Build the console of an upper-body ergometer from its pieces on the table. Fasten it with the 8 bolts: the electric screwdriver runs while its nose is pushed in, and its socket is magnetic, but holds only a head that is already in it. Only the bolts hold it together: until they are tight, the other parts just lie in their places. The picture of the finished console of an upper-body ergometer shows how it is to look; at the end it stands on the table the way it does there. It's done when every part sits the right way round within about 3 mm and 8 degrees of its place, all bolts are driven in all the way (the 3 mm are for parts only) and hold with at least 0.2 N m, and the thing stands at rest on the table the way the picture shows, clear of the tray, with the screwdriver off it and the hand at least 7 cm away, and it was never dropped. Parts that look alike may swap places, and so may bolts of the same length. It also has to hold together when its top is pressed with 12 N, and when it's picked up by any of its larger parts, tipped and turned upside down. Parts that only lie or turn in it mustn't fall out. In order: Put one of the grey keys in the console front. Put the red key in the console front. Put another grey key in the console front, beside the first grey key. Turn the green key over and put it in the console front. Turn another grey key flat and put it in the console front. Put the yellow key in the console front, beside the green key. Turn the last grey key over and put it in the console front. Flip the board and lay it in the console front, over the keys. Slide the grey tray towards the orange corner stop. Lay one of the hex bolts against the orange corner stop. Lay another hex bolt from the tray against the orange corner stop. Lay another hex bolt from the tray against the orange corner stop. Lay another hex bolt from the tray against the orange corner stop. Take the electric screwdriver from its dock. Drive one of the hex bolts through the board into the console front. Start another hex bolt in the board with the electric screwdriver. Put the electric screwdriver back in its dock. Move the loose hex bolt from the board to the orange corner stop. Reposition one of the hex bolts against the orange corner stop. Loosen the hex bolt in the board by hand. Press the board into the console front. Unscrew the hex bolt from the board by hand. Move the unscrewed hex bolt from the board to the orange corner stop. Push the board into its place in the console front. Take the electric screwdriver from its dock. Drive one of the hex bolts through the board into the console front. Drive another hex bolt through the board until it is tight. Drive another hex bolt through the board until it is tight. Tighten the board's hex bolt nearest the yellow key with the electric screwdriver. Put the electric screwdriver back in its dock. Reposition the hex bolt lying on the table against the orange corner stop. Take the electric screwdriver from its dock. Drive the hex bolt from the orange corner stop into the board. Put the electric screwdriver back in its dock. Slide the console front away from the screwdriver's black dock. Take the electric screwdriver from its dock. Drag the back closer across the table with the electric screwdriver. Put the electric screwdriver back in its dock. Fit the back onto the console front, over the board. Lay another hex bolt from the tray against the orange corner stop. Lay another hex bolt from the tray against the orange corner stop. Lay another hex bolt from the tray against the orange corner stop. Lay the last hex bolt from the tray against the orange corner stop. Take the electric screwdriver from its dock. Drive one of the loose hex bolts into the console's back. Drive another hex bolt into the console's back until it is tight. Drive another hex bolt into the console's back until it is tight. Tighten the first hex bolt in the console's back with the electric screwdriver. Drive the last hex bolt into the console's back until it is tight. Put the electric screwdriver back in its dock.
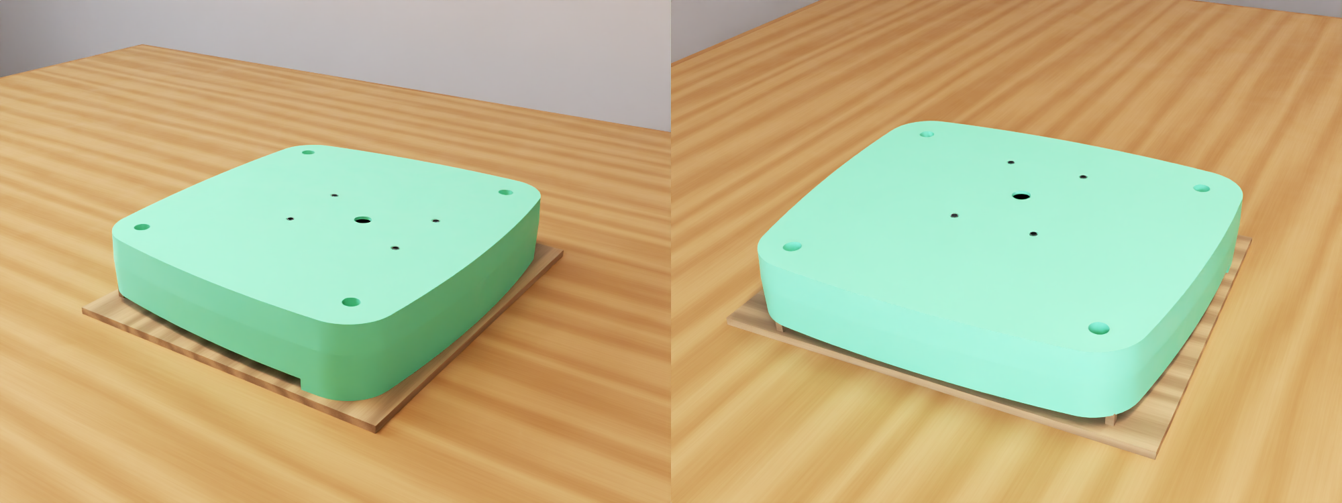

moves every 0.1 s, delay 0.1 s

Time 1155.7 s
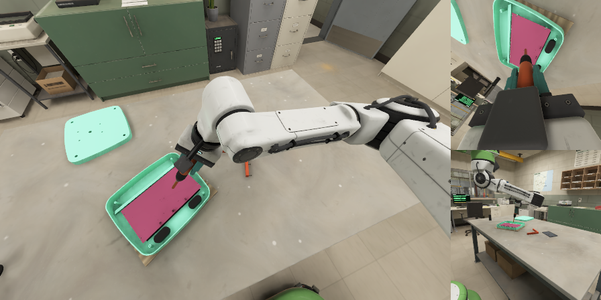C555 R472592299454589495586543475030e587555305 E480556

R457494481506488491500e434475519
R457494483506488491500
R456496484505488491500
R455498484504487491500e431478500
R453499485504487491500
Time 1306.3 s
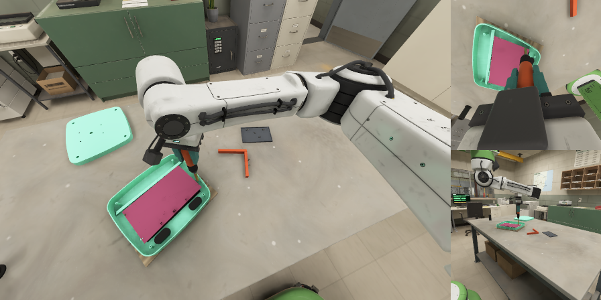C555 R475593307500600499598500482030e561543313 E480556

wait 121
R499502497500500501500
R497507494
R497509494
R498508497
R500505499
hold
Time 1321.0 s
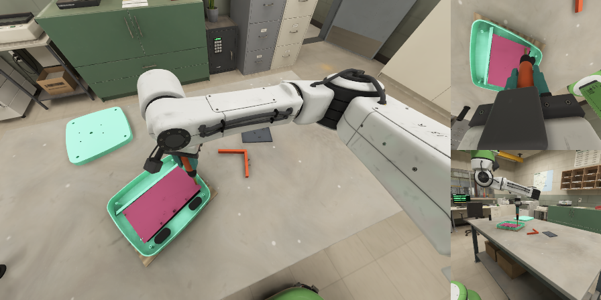C555 R474598305499600499598500482030e560546313 E480556

R500500500
R500500500
R500501499
R500501499
R500501500
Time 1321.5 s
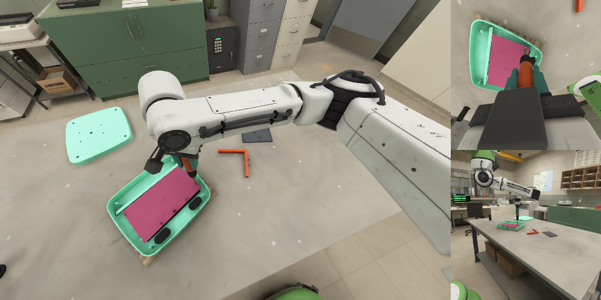C555 R474599305499600499598500482030e560547313 E480556

R500499500
hold
hold
hold
hold
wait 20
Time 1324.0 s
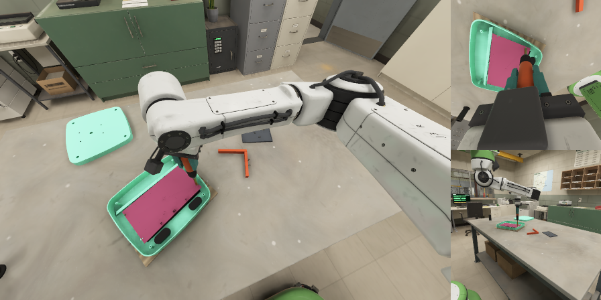C555 R474599305499600499598500482030e560547312 E480556

hold
hold
hold
hold
hold
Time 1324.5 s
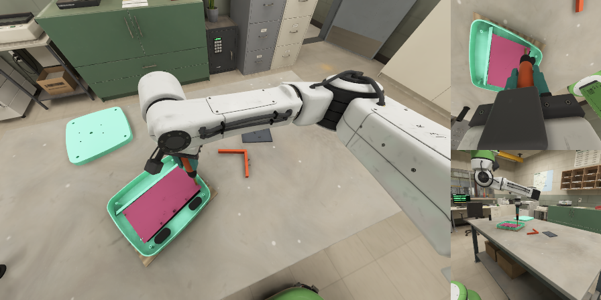C555 R474599305499600499598500482030e560547312 E480556

hold
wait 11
R501498500
hold
R501497501
R502497501
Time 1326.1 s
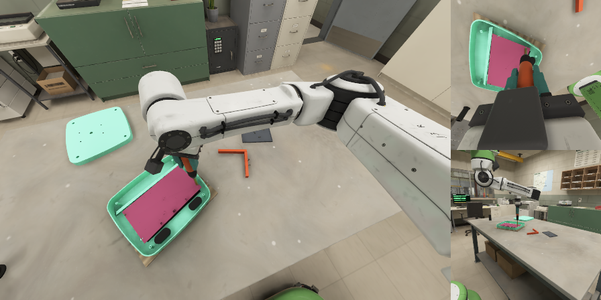C555 R474598305499600499598500482030e560547313 E480556

R502498502
R501500501
R500501500
R500502499
hold
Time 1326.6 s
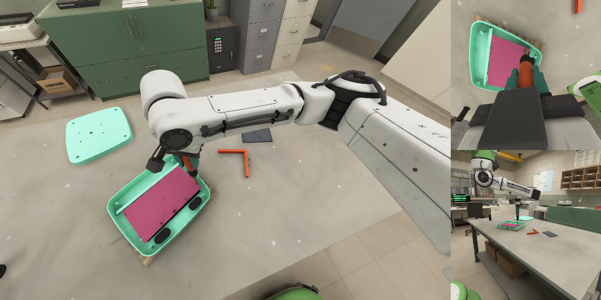C555 R475598306499600499598500482030e561547312 E480556

R500500500
hold
hold
hold
hold
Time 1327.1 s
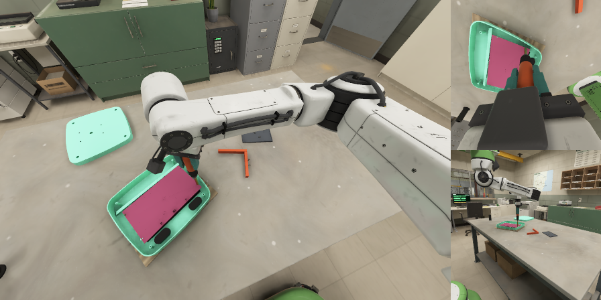C555 R475599306499600499598500482030e561547312 E480556

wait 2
R501499499
R501499498
R501499497
R500499497499500500500
R500499497
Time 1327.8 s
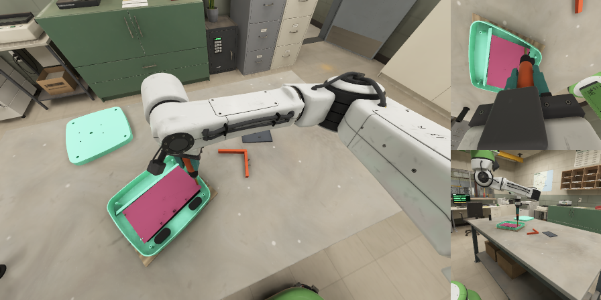C555 R475599305499600500598501482030e561548312 E480556

R501499497
R501499497
hold
hold
hold
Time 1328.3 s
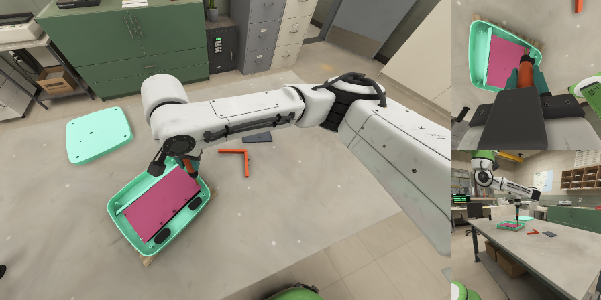C555 R475599305499600500598501482030e561548312 E480556

hold
hold
hold
hold
hold
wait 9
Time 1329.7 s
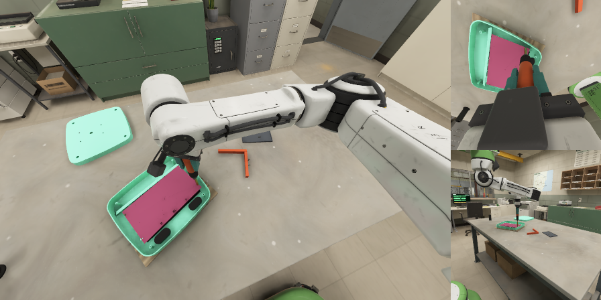C555 R475599305499600500598501482030e561548312 E480556

hold
hold
hold
hold
hold
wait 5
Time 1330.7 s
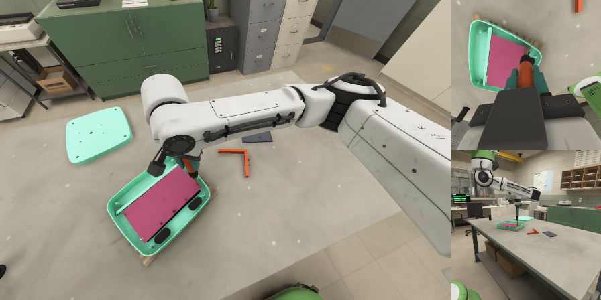C555 R475599305499600500598501482030e561548312 E480556

hold
hold
hold
hold
hold
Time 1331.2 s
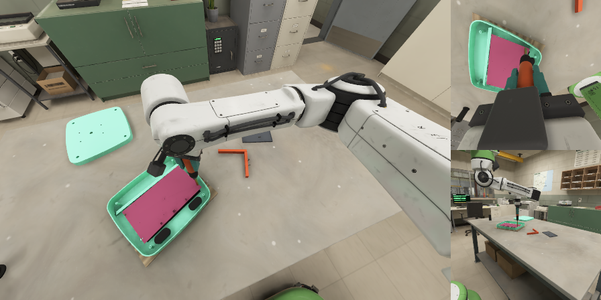C555 R475599305499600500598501482030e561548312 E480556

hold
hold
hold
hold
hold
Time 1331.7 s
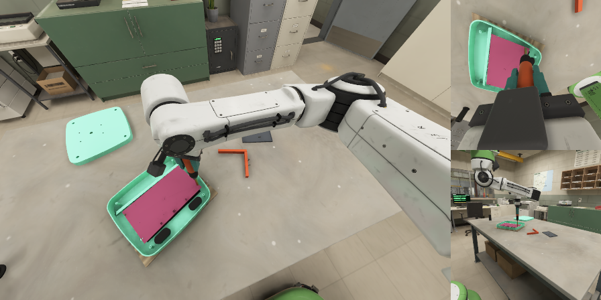C555 R475599305499600500598501482030e561548312 E480556

hold
hold
hold
hold
hold
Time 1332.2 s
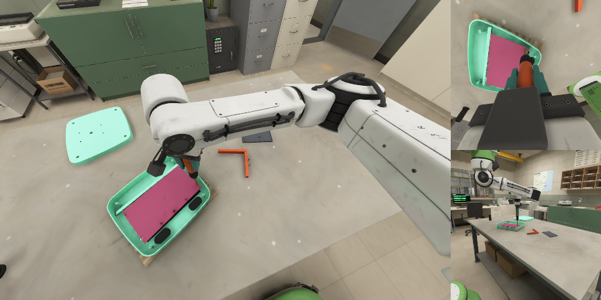C555 R475599305499600499598501482030e561548312 E480556

hold
hold
hold
hold
hold
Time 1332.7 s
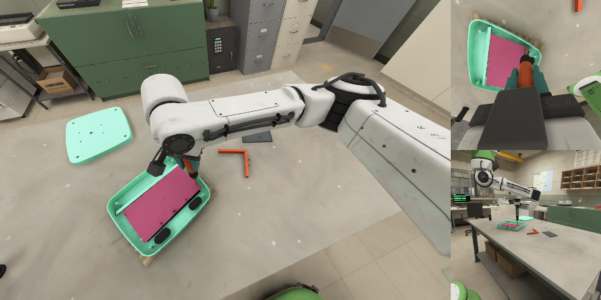C555 R475599305499600499598501482030e561548312 E480556

hold
hold
hold
hold
hold
hold
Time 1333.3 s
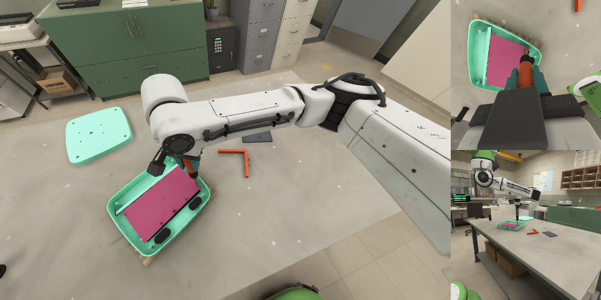C555 R475599305499600499598501482030e561548312 E480556

hold
hold
R500499500
hold
R500499501
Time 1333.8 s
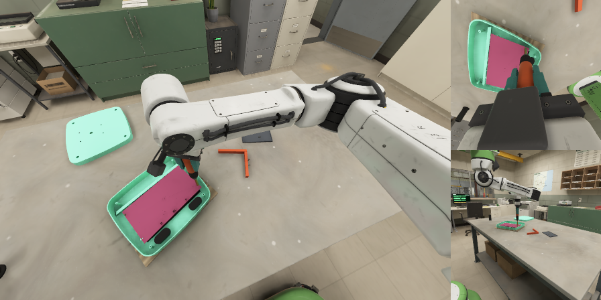C555 R475599305499600499598501482030e561548312 E480556

R499499502
hold
hold
R500498501
hold
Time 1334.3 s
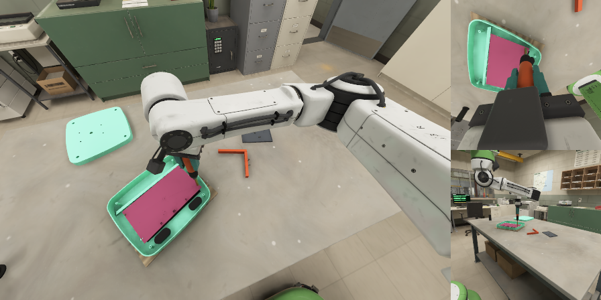C555 R475599305500600498598500482030e561548312 E480556

hold
hold
hold
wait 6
R500499498
hold
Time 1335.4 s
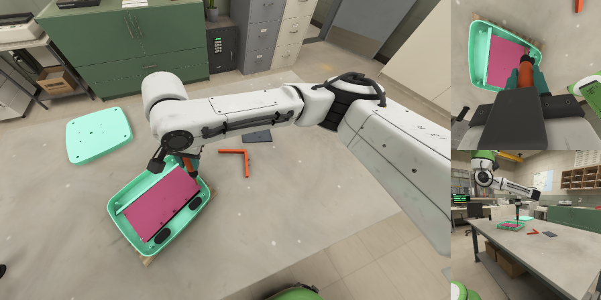C555 R475599305499600498598501482030e561548312 E480556

R501499497
hold
hold
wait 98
R500497500
R500494500
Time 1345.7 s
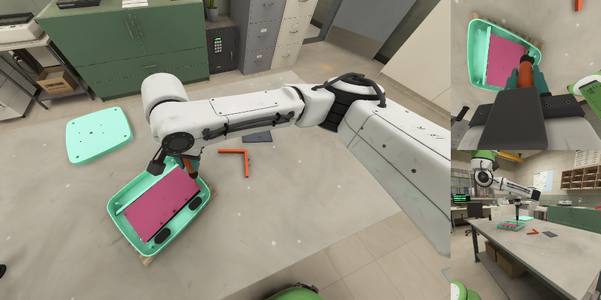C555 R475599305499600498598500482030e561548312 E480556

R500492501
R500491502
R500489505
R500487507
R500490505
